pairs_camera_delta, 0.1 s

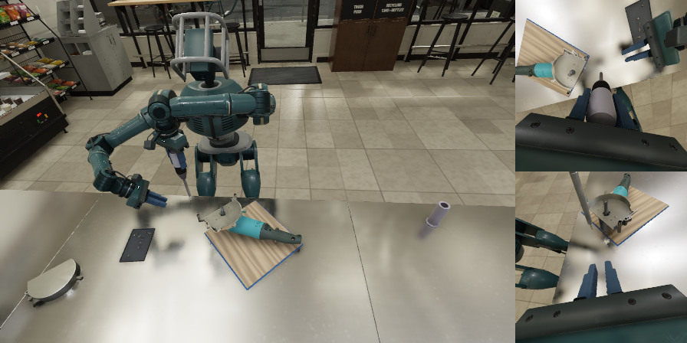R -366 119 953, 76 41 50, 16 63 -76, 15. L -274 -30 852, 5 74 67, -82 -35 45, 38. Base. Camera 1618, -6 -74 -67

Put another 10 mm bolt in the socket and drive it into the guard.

R: position x=-47 y=+25 z=-13 rotation rx=-4.2 ry=-11.4 rz=+8.5 grip=-5 | L: position x=+30 y=-4 z=-16 grip=-38 | base forward=+0 left=+0 turn_left=+0.0
